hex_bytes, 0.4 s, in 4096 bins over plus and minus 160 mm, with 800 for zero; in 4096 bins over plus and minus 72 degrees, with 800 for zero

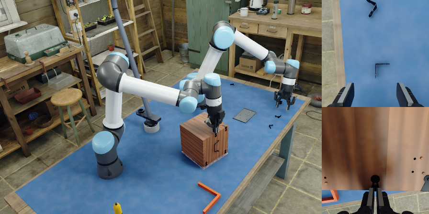R 191 951 1236, 5 100 -7, 80 0 59, 4. L 679 1109 1620, -18 95 -24, -69 4 72, 59. Camera 1183, -5 54 84, 100 10 0

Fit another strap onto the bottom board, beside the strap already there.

8437F77F9800800800EA0800800800800800800500
